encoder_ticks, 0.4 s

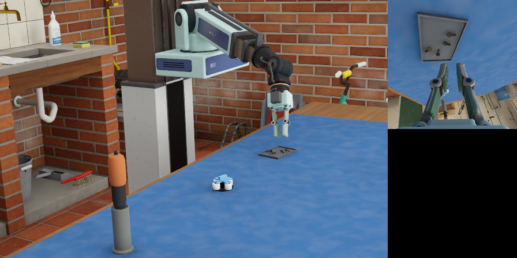R joints 26 75 39 31 -24 -51 70, 567 -327 832, 25 -46 -85, 97 15 20, 15. Torso joints 677. Base. Camera 1478 -2152 1379, -55 80 -25, 83 56 -4
2341,2897,39,31,1780,1472,2839,15,677,0,0,2048

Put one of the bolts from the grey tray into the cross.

2371,2869,26,18,1881,1618,2366,15,677,0,0,2048
